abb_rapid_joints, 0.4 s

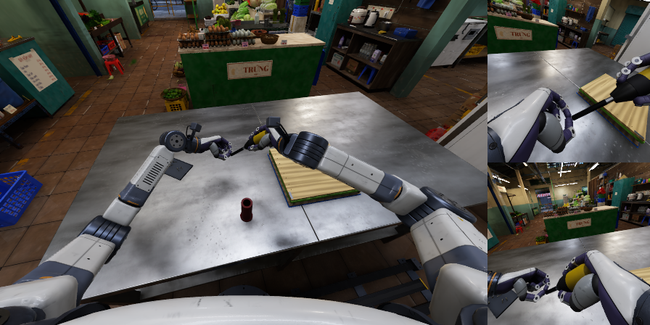R joints 54 40 -59 124 25 -65 102, 556 -31 225, 26 67 -69, 96 -23 14, 27, tips 16 24 124, 24 65 125, 6 66 125, -10 43 56, -22 42 51. L joints 36 27 -29 92 72 -63 29, 587 53 126, -25 -72 -65, -96 28 5, 0, tips 18 -40 106, 20 -53 107, 7 -44 65, -10 -42 58, -21 -41 53. Torso joints 647. Base. Head 0 48. Camera 129 0 596, 67 0 -74, 0 -100 0
T_ROB_R: MoveAbsJ [53.9,40.5,-58.8,124.0,25.4,-64.8,102.2], vmax, fine, tool0;
T_ROB_R: g_MoveTo 26.6;
T_ROB_R: Set_thumb [15.5,24.0,124.0];
T_ROB_R: Set_index [23.8,65.4,125.3];
T_ROB_R: Set_middle [5.5,65.9,125.1];
T_ROB_R: Set_ring [-10.1,43.3,55.8];
T_ROB_R: Set_little [-21.6,41.7,51.1];
T_ROB_L: MoveAbsJ [35.9,26.5,-29.3,91.8,71.9,-63.3,29.3], vmax, fine, tool0;
T_ROB_L: g_MoveTo 0.0;
T_ROB_L: Set_thumb [17.8,-40.0,106.2];
T_ROB_L: Set_index [19.7,-53.0,107.5];
T_ROB_L: Set_middle [6.7,-44.3,65.0];
T_ROB_L: Set_ring [-9.8,-42.0,57.8];
T_ROB_L: Set_little [-21.4,-40.9,52.5];
Set_torso [646.6];
Set_base [0.0,0.0,0.0];
Set_head [0.0,47.9];

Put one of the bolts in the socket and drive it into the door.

T_ROB_R: MoveAbsJ [53.9,40.5,-58.7,124.1,25.4,-64.9,102.2], vmax, fine, tool0;
T_ROB_R: g_MoveTo 11.7;
T_ROB_R: Set_thumb [18.7,53.0,114.1];
T_ROB_R: Set_index [21.9,52.7,121.3];
T_ROB_R: Set_middle [6.1,54.2,120.4];
T_ROB_R: Set_ring [-10.2,43.6,55.6];
T_ROB_R: Set_little [-20.9,40.8,51.8];
T_ROB_L: MoveAbsJ [35.2,26.9,-28.8,90.0,73.1,-62.7,26.5], vmax, fine, tool0;
T_ROB_L: g_MoveTo 0.3;
T_ROB_L: Set_thumb [18.1,-41.4,105.7];
T_ROB_L: Set_index [19.3,-51.2,106.7];
T_ROB_L: Set_middle [6.7,-44.2,68.0];
T_ROB_L: Set_ring [-9.7,-41.5,60.8];
T_ROB_L: Set_little [-21.4,-39.7,54.9];
Set_base [0.1,-0.2,0.0];
